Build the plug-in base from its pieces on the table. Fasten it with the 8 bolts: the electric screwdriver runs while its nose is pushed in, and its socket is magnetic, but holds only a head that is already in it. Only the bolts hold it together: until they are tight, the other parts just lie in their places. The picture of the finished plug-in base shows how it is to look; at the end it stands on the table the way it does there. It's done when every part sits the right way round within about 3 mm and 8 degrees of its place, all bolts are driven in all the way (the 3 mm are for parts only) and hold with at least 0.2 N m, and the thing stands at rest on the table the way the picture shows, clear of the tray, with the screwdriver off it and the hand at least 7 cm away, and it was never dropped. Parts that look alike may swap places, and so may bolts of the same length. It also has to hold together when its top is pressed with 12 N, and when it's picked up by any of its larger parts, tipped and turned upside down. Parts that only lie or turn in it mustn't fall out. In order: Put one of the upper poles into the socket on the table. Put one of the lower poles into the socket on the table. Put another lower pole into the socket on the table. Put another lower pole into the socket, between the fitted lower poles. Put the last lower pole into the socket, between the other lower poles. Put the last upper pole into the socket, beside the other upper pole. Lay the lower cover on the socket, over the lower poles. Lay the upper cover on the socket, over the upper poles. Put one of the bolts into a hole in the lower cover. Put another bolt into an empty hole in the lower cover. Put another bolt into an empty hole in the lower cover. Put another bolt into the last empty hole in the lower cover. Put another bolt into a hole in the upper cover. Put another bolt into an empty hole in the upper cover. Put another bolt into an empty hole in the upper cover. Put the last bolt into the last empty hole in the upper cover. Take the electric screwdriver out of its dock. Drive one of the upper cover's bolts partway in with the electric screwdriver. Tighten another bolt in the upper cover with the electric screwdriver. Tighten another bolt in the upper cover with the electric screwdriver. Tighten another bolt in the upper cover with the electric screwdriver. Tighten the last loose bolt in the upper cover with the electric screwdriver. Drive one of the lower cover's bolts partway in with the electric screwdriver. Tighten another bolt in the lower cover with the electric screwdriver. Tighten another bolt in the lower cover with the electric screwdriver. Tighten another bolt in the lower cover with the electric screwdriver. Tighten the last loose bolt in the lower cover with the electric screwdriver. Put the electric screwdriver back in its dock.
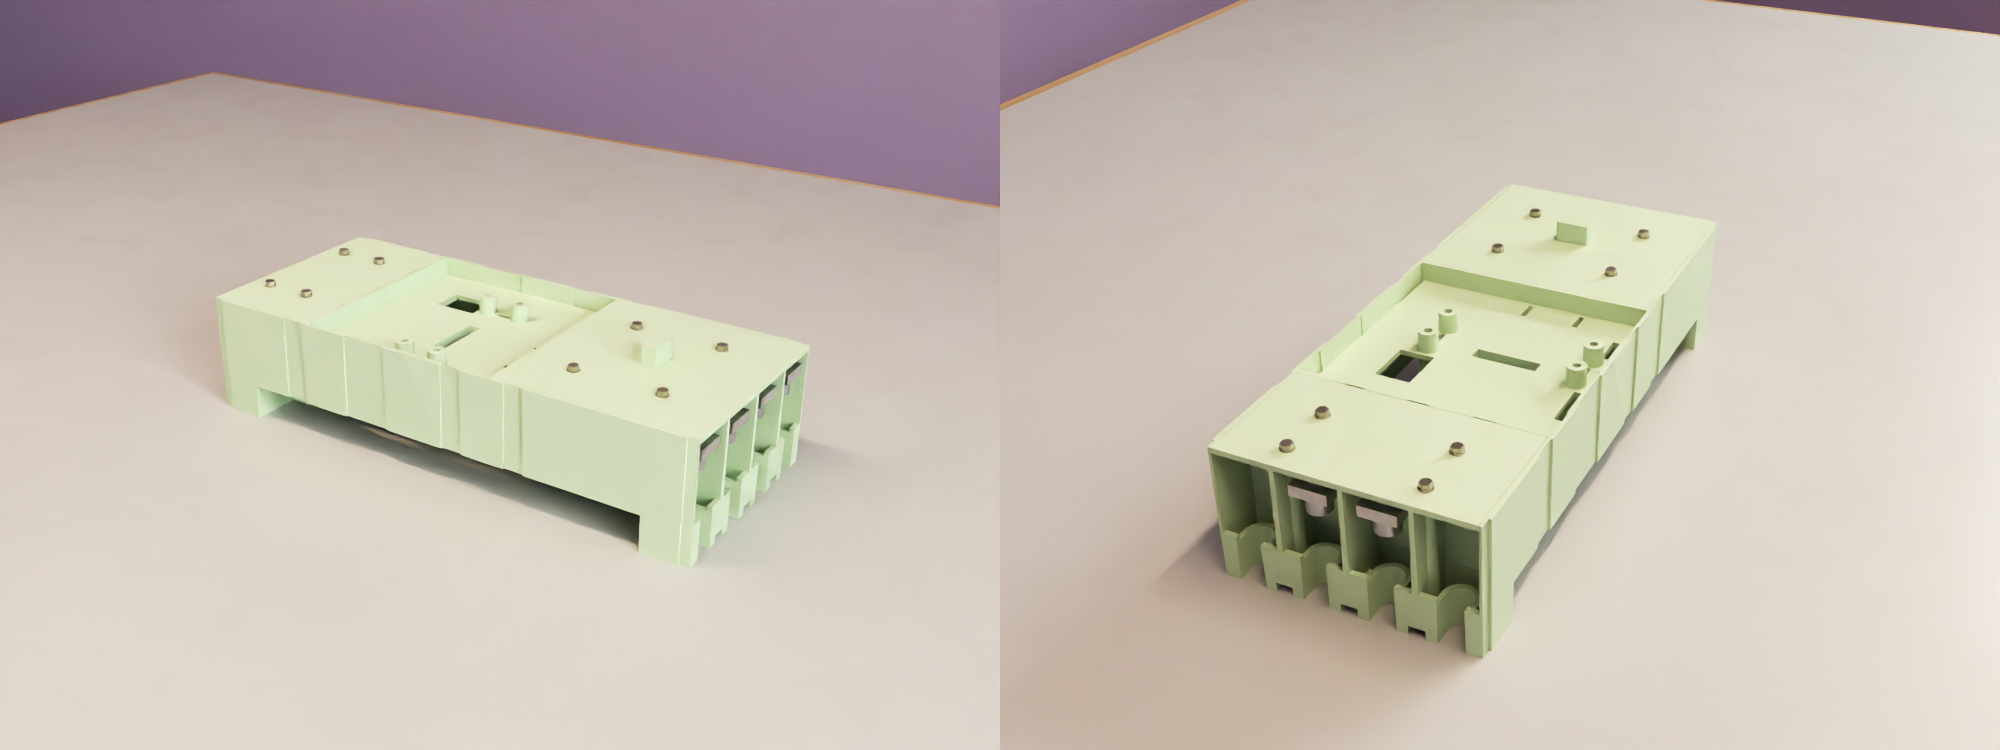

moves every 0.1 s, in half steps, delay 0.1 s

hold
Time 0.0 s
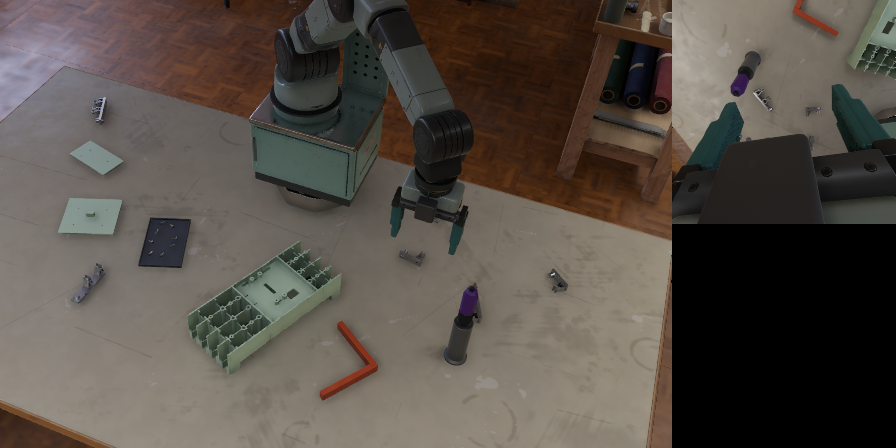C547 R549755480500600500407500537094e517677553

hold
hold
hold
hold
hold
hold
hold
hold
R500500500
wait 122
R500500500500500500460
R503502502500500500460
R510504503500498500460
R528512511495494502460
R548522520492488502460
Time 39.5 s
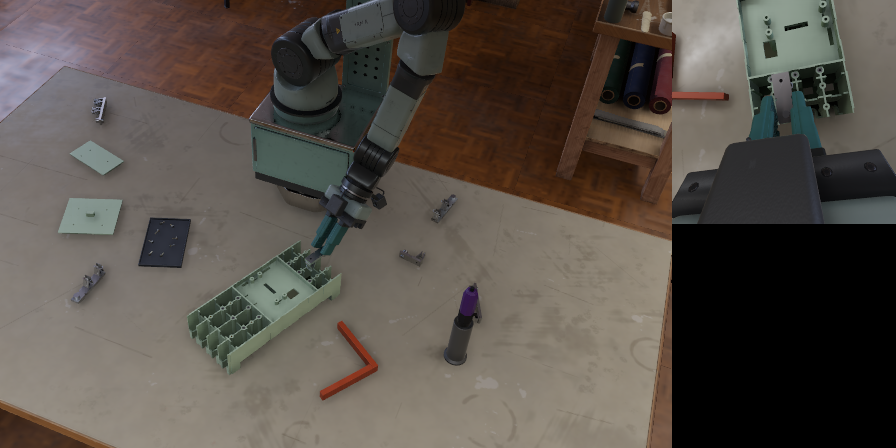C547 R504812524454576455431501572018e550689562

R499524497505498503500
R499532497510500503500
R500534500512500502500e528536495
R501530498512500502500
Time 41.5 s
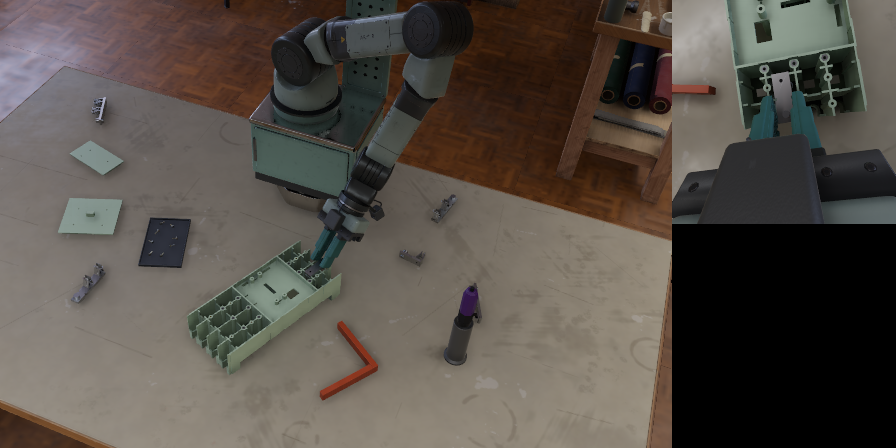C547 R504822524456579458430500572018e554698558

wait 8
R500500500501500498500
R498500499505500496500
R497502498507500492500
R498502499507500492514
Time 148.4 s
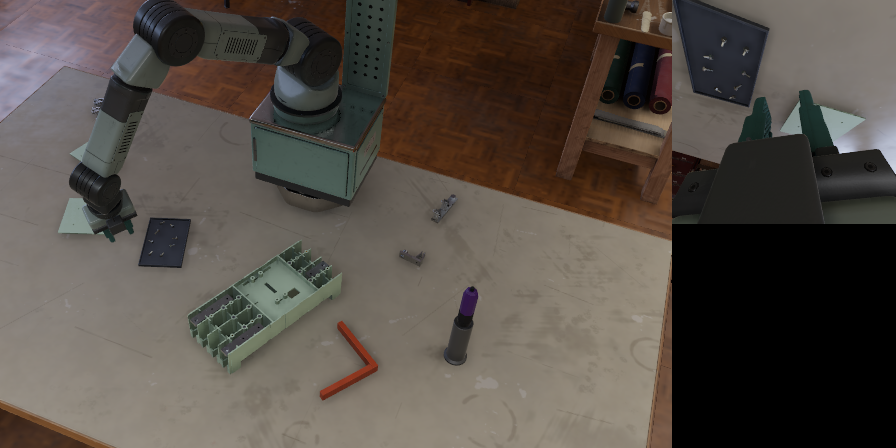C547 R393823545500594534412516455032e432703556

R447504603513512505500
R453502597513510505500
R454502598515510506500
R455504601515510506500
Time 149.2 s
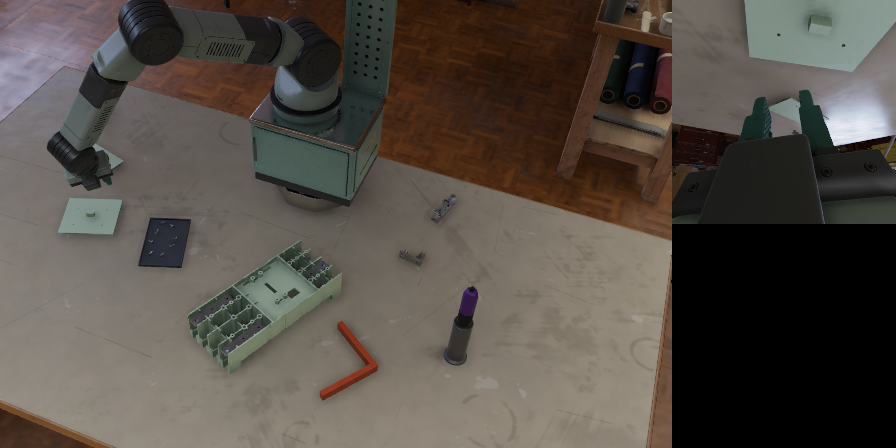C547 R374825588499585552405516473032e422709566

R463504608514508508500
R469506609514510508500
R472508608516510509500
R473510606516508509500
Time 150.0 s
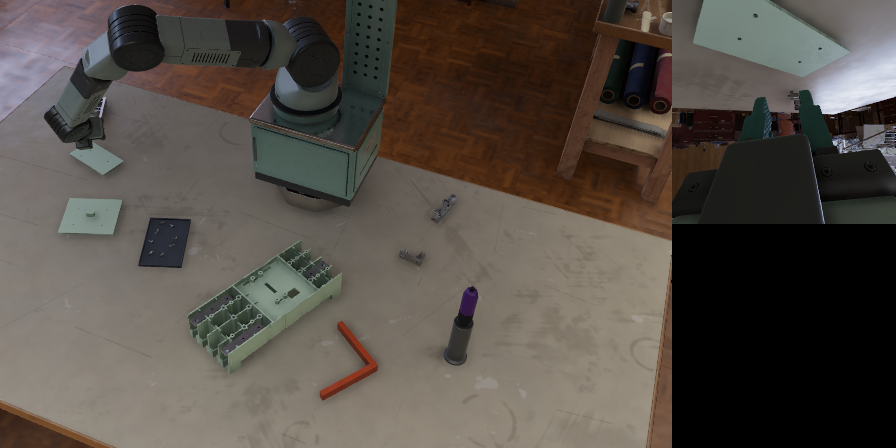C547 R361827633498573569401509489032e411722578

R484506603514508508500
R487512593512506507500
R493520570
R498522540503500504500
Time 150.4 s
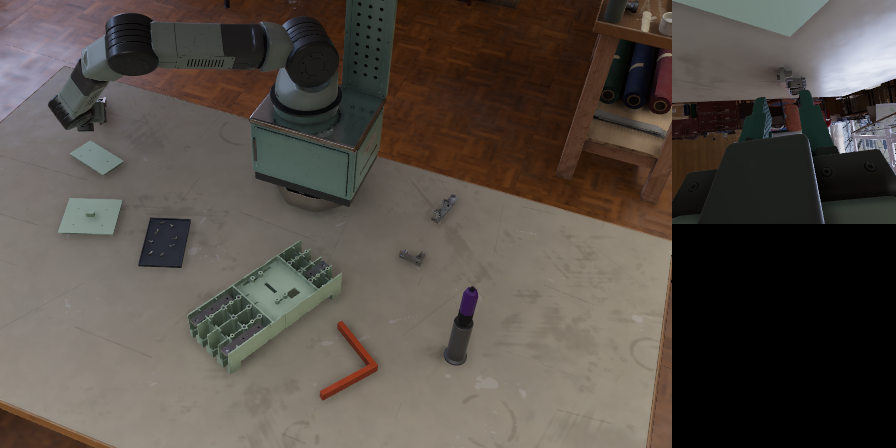C547 R357829655498565576400504495032e407730585

R501516519
R500506504502500501500
hold
R500500500
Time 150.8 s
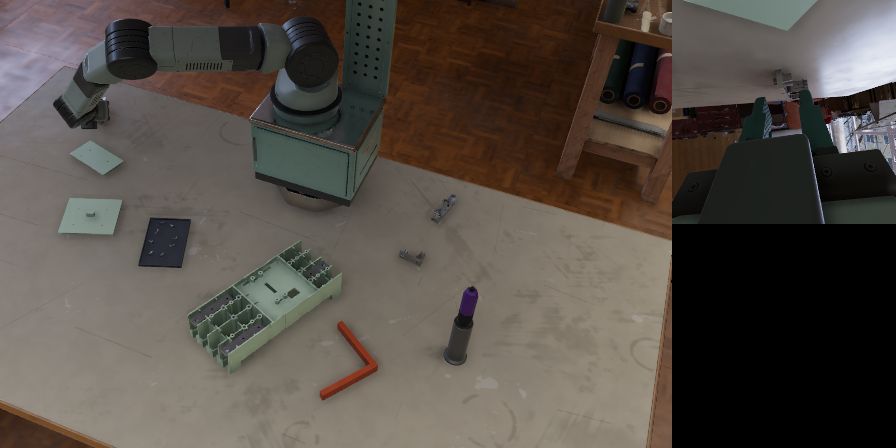C547 R357832660497564577400502495032e406734587

hold
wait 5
R501500498
hold
R501504503
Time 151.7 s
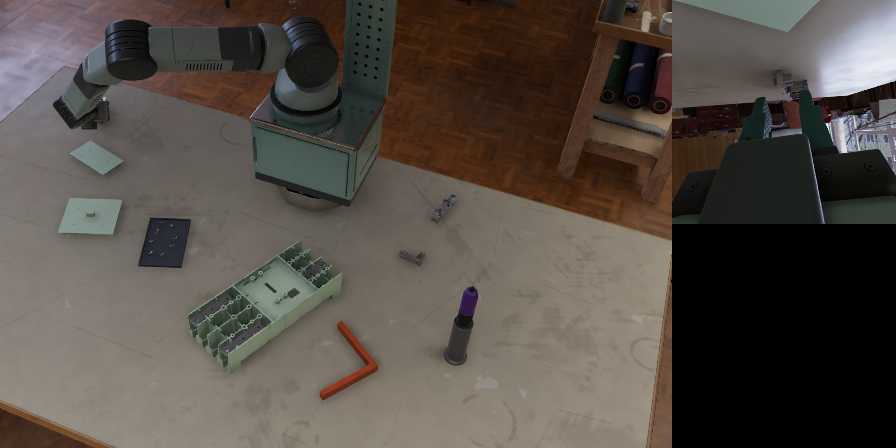C547 R357832660498564577400502495032e406734587

R500510504
R500514504
R498516503
R500516504500498500500
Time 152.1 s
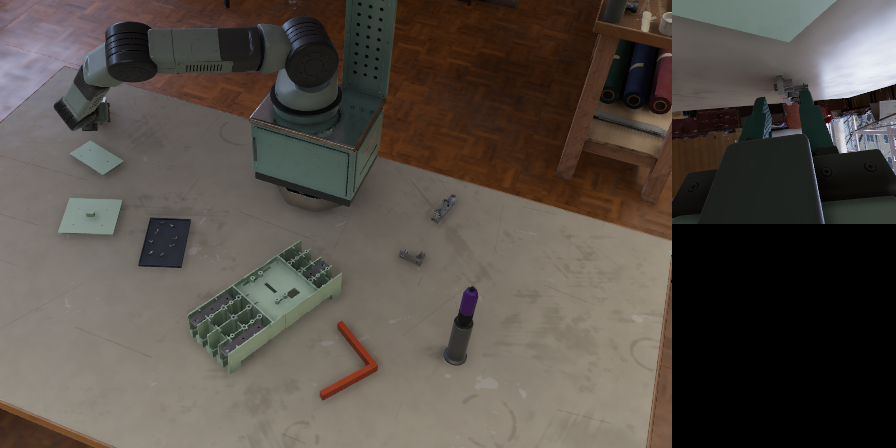C547 R357834661498564577400502495032e405736587

R498514503
R498512503
R497510505
hold
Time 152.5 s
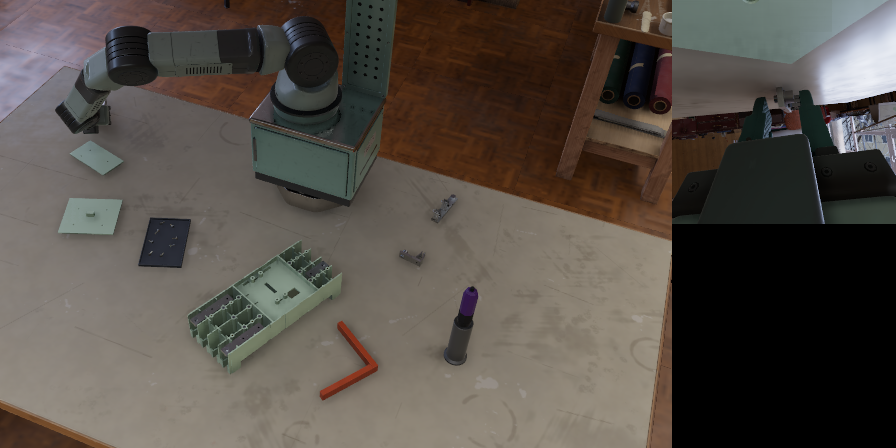C547 R357837662497564577400502494032e405739588

hold
R500500500499498502468
hold
R500500500500500500500
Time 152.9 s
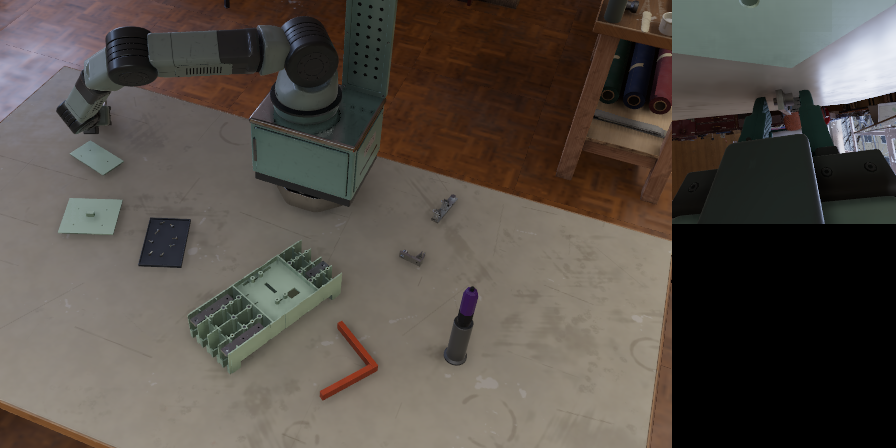C547 R357838662496564576400501493032e405739588

hold
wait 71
R499496502
R497484498499500502500
R495470493496500503500
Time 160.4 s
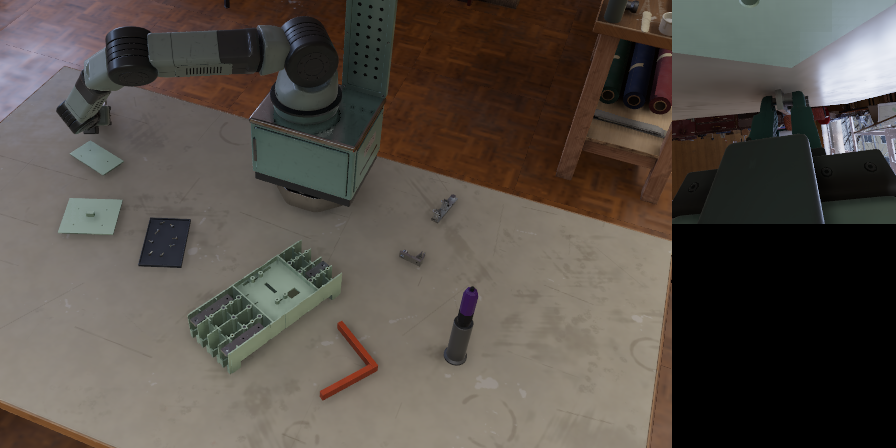C547 R357838662496564576400502494018e405739588

R489458471493502505500
R480450450485504510500e512438491
R471450424477506512500
R470456410472506514500
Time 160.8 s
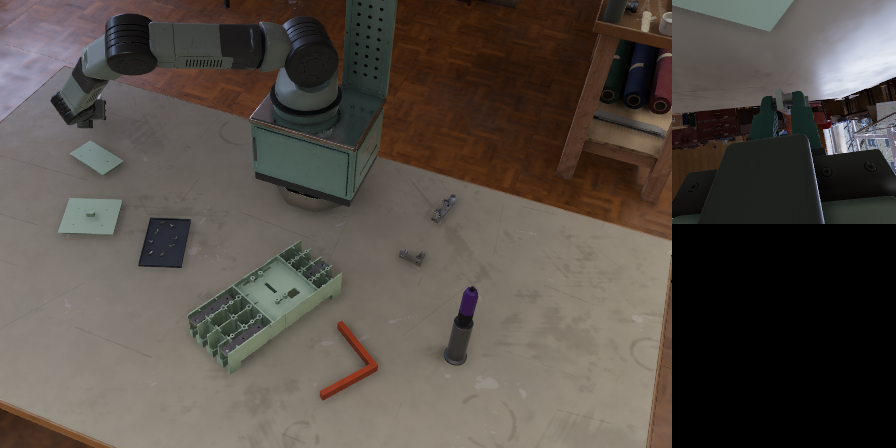C547 R354830656494569572400497495018e406730587

R475460401471506516500
R481462394468508516500
R484468388466508515500
R486474389466508515500
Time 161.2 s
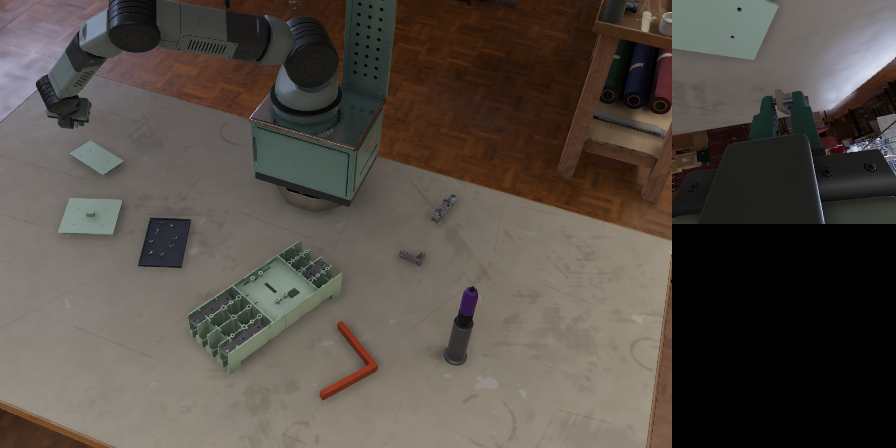C547 R349821635489582556401485502018e411715587

R488478390466508515500
R489480388466510515500
R495484390465510513500
R502486389465510513500
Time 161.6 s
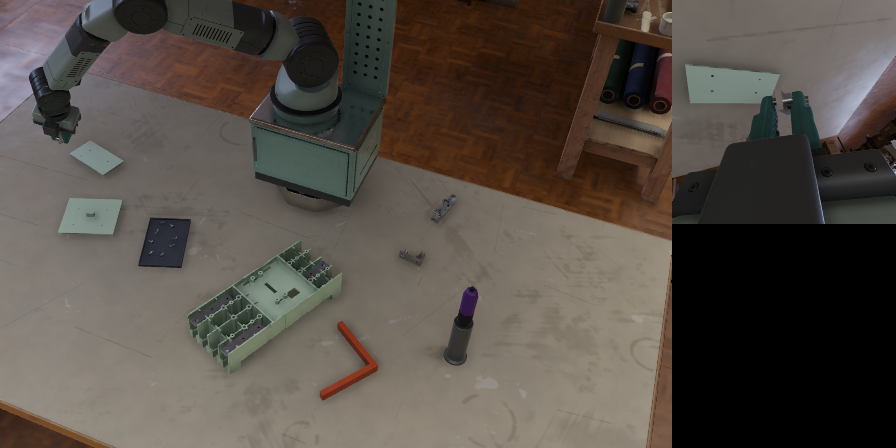C547 R346816612482592536404476513018e415705587

R506486391465510513500
R509488393464510512500
R514490393463510509500
R518490393465510510500
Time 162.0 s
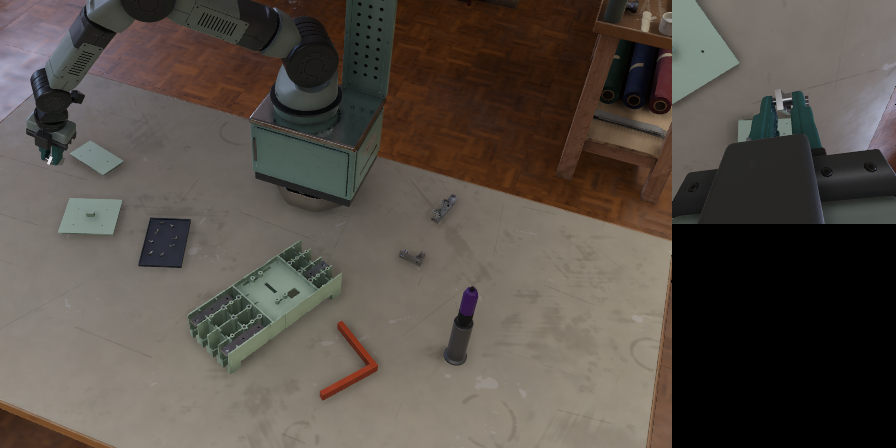C547 R348813589475596513407473526018e419698588

R525490390465510510500
R532490390463510509500
R536494394462510506500
R541496394462510506500
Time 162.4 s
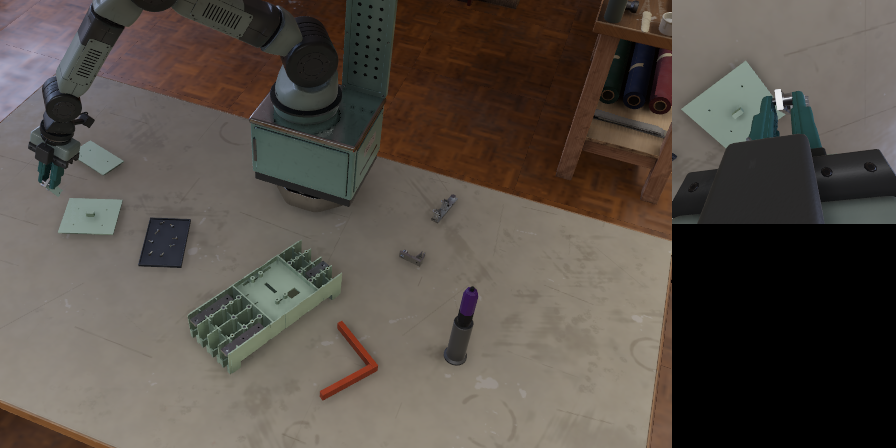C547 R353811566469595490412475540018e421694589

R543506394462508506500
R544514396462508506500
R545520404463508505500
R548522405464508503500
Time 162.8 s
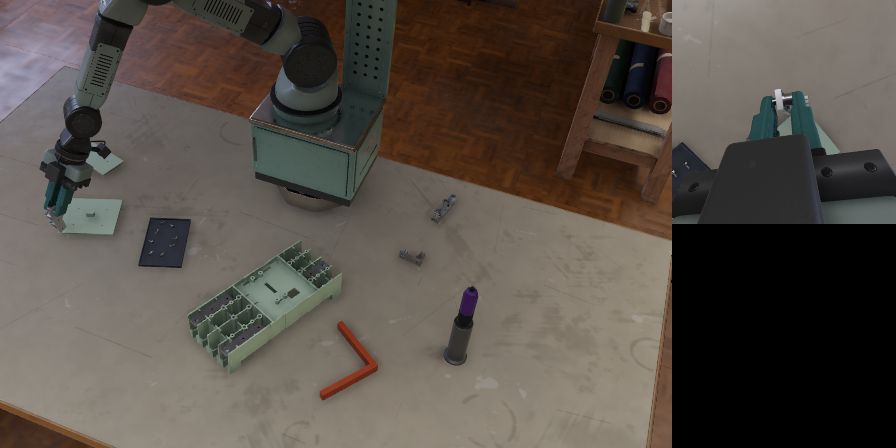C547 R361812545463587468416484551018e420694592

R542526425471506502500
R531532449478504502500
R515530474
R506524490496500500500
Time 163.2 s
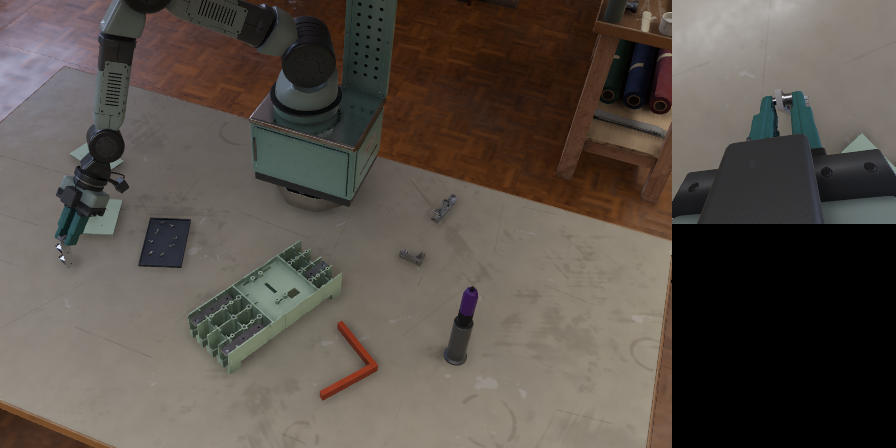C547 R370817529460578452419494558018e415702594

R499512497
hold
hold
R500500500
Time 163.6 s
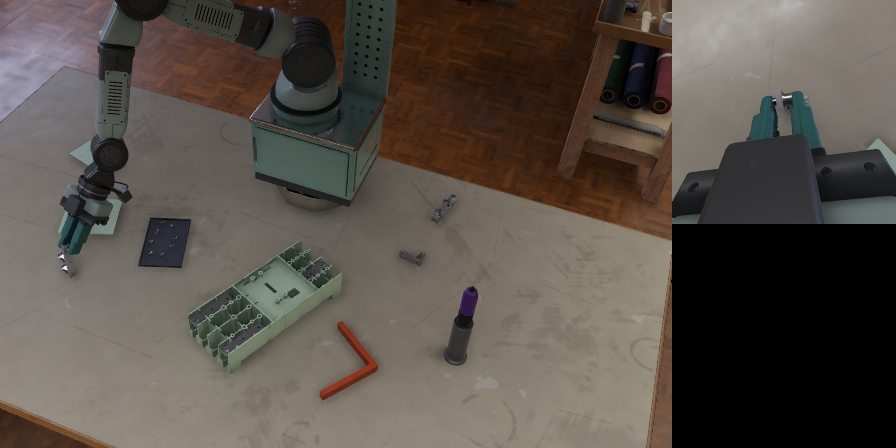C547 R370821527460577450419495558018e413706595

hold
hold
hold
hold
R500500500500500500514
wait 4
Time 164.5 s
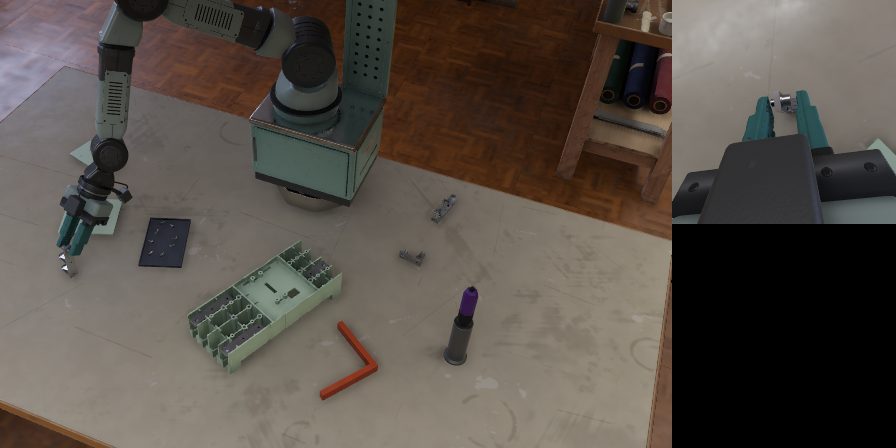C547 R370821527460577450419495558032e413706594

hold
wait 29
R501498503
R504494505500502500500
R507484508498506499500
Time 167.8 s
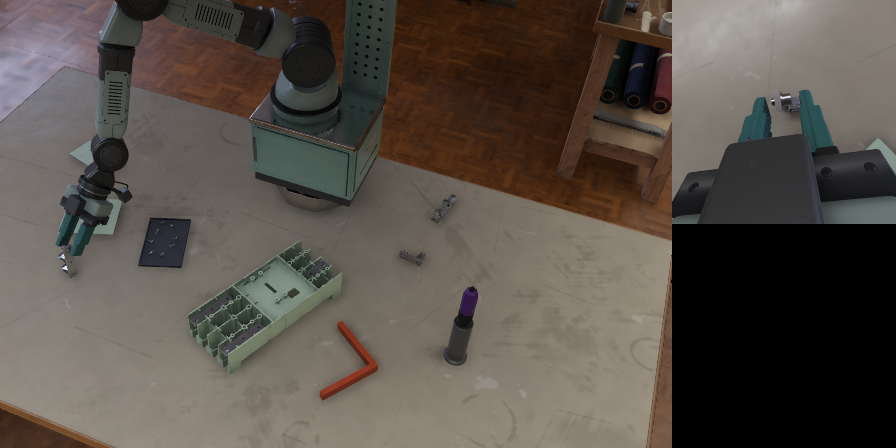C547 R370821527460577450419495558032e413706595

R509474509499516497482
R507468508499536493500
R509468500499556490500e550450423
R506474497498572492500
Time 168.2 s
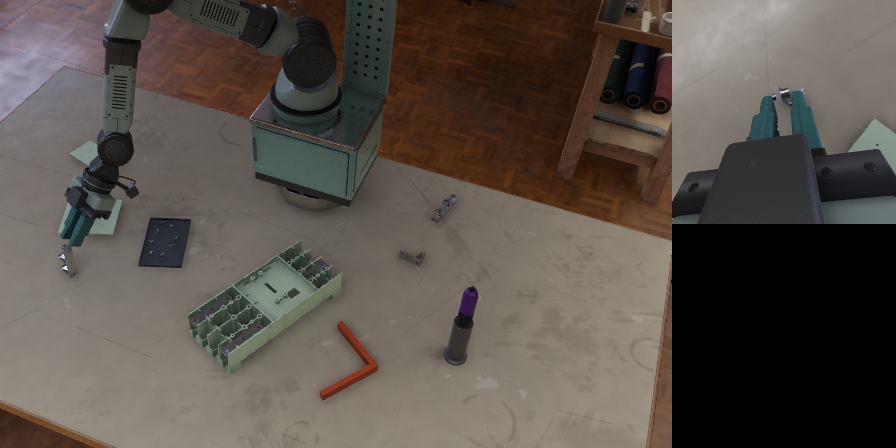C547 R372815529454578458430498572014e417700591

R504482493493582496500
R500488491489586503500e559492393
R499492493486588508500
R501494494483586514500
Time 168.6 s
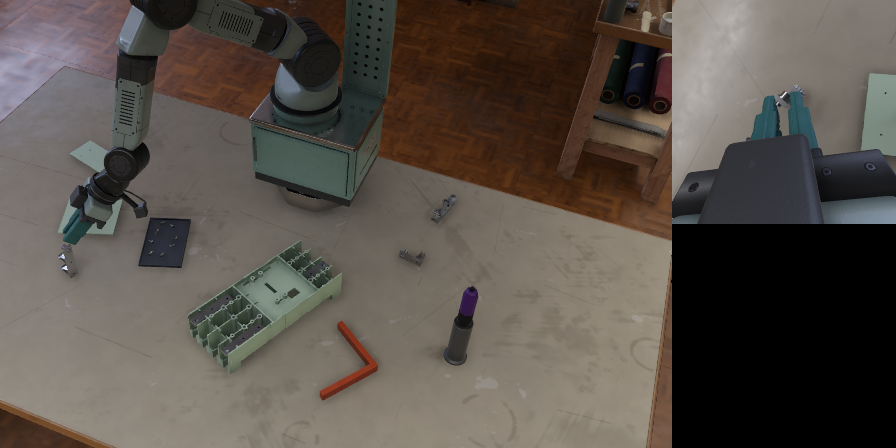C547 R372812528438577484481505598014e429694570

R503496495479582521500
R504500493475580529500
R505504491473576536500
R504504493472572542500e510564441
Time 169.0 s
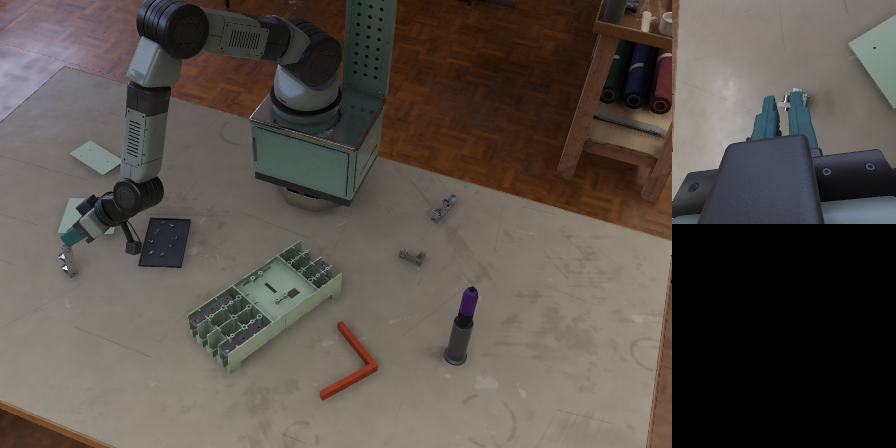C547 R373811527426566513536523590014e435700556

R503502495469566547500
R503504495468560553500
R506506494465554558500
R506510494465548563500
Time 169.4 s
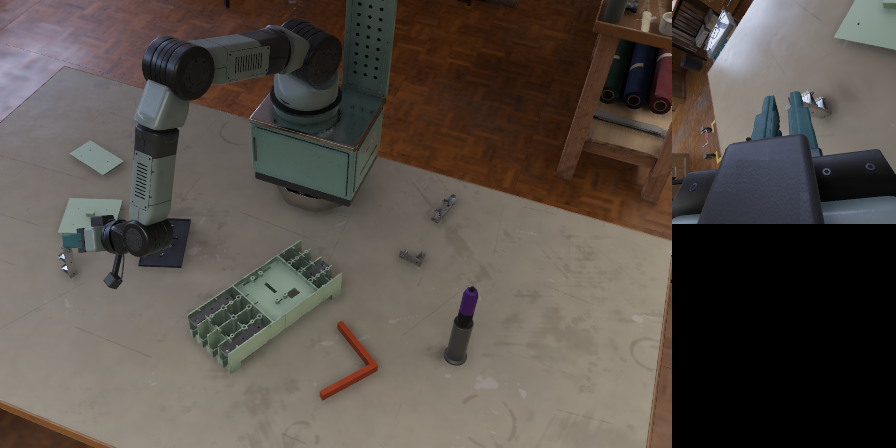C547 R373812525418544537557558558014e438714544

R502512492465542567500
R499518493464534569500
R501522494465528572500
R498524495467520571500
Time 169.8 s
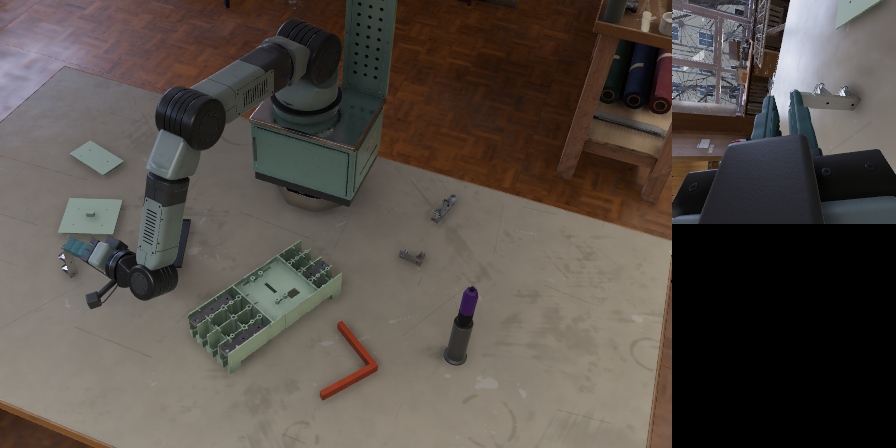C547 R374815524417516553532592523014e443734533

R497522496472514562500
R492516502481508542500
R490510506492504523500
R492504507497500510500
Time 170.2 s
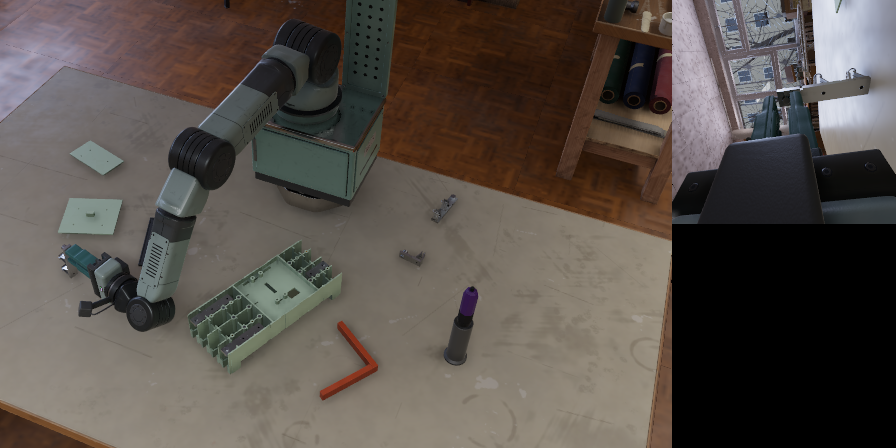C547 R373819524420495560497600505014e446756531

R495502504
R497500501
hold
hold
hold
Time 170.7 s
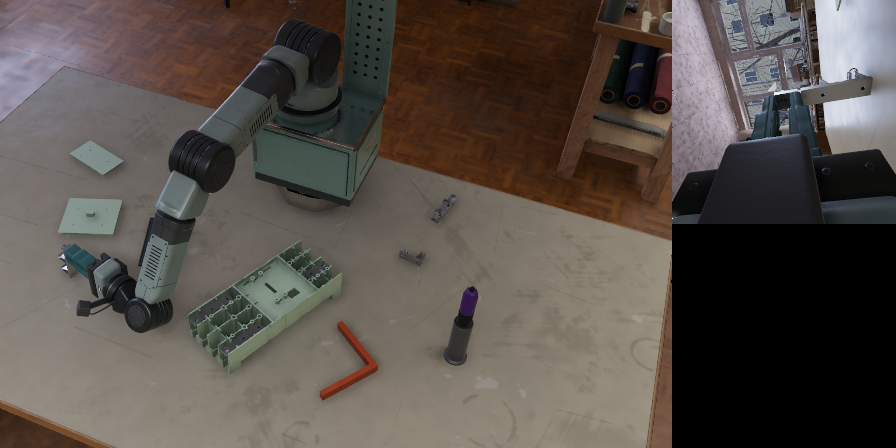C547 R372819524420493560494600504014e446759531

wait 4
R499500502
R497500505
R494500506500498500500
R493500505500496500500
R493500505
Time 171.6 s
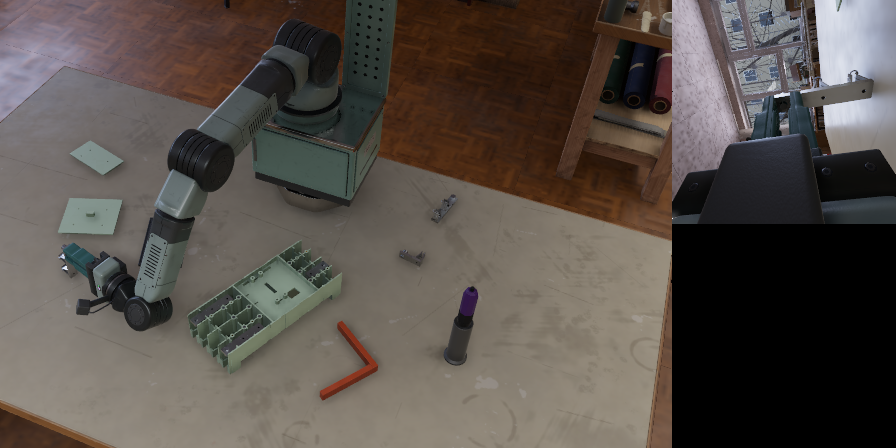C547 R371819525420493559494600504014e446758531

R495500504498498499500
hold
hold
hold
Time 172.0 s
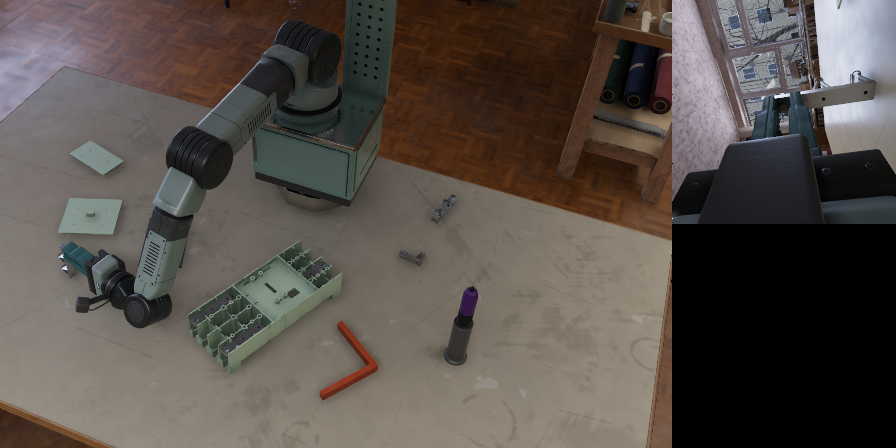C547 R371819526419494558494600503014e445757531

R502502501500500500486
hold
R500500500
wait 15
R499502502
R499500502
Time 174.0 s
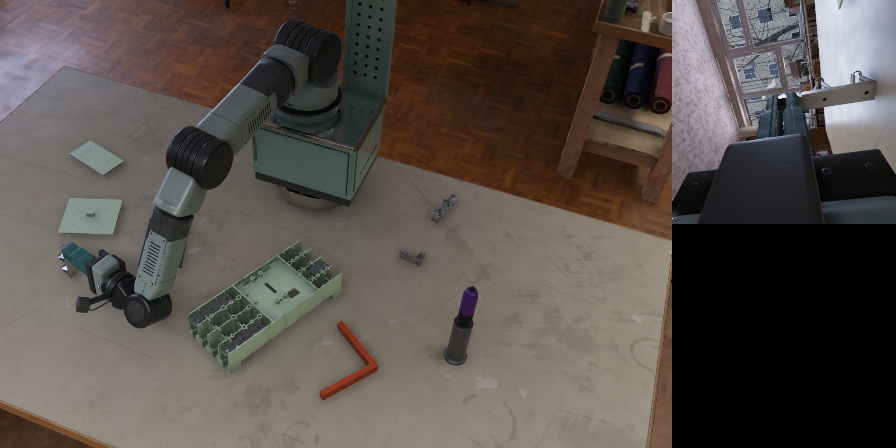C547 R371819526419493558494600503007e445757531

R503490499501498498500
R509476496500498496500
R524464481497494485500
R544460467496490470500
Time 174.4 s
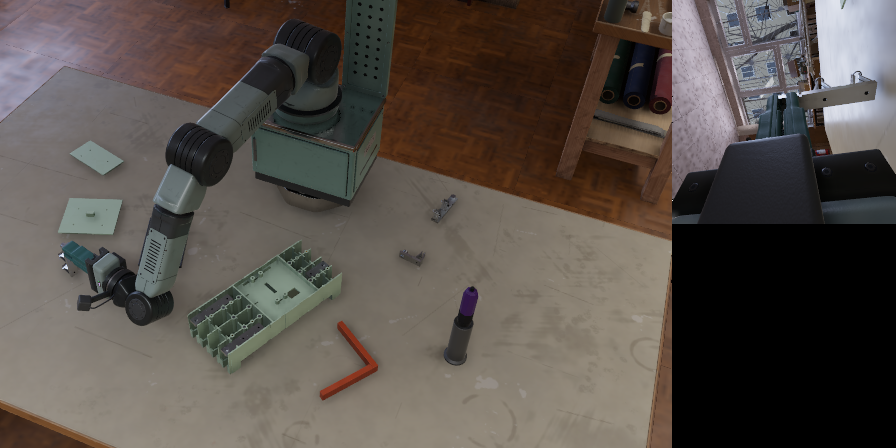C547 R371817526418495557496600503007e445753531

R563464448495482456500
R576474437495478447500
R586482431495472442500
R591486432496468438500
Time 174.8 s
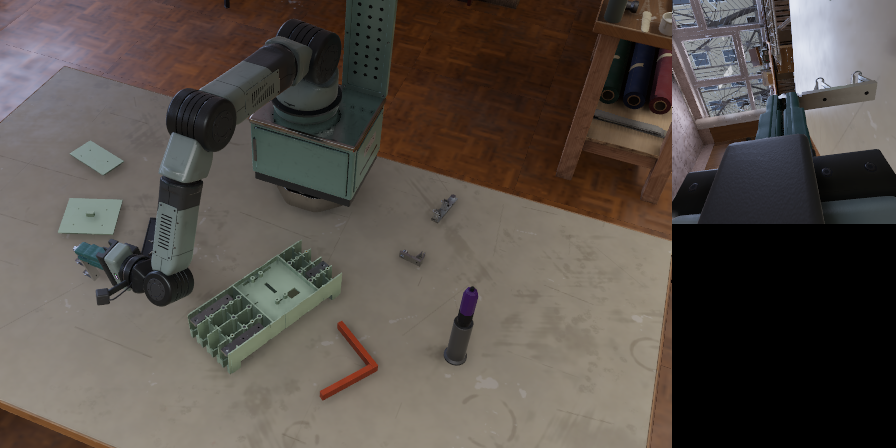C547 R383810516414521547524597501007e449729530

R591488436498466437500
R592484441500466438500e492416544
R595486445499462440500
R596490446499460440500
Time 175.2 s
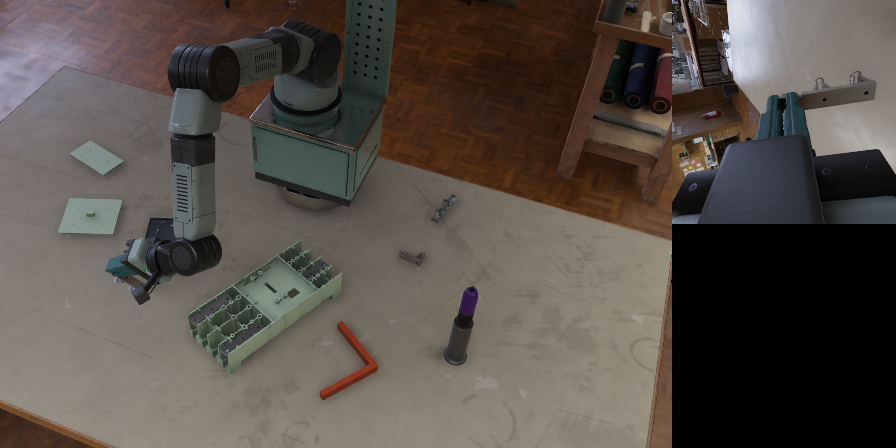C547 R403807503423558527562578511007e450709537

R598496447502456439500
R599498450504454440500
R600500453501454441500
R598506456501454441500
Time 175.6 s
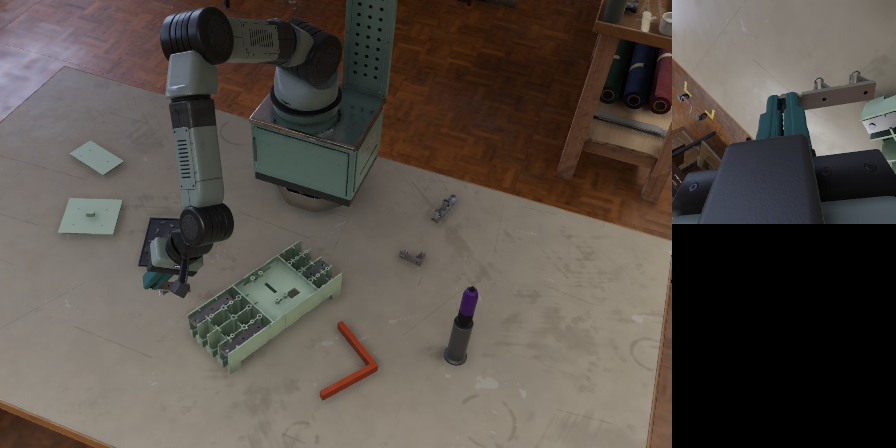C547 R423805492449586508582546535007e446699546

R590514458501454445500e446534523
R584522460500458450500
R566530468501468462500
R540534481500480475500
